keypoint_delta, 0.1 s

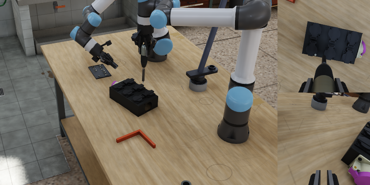R -124 1089 1923, 77 56 -29, -17 -25 -95, 10. L 44 883 1706, 0 100 -1, -81 0 58, 34. Camera 1946, 1 55 83, 100 -2 0

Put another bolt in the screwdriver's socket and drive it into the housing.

R492489504478528511484526511 L517504458509500493492499502
